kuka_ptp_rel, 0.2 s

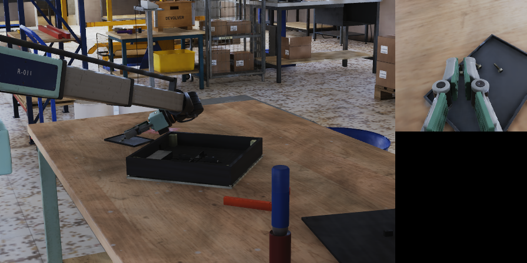R joints -38 74 280 279 56 -111 60, 624 671 35, -86 31 -40, 34 94 0, 6. Torso joints 685. Base. Camera 16 -1396 583, 37 90 -25, 92 -39 -2

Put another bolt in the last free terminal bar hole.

PTP_REL {A1 0.61, A2 1.50, A3 -9.8, A4 -9.8, A5 -1.50, A6 0.43, A7 0.44}
GRIP(0.0)
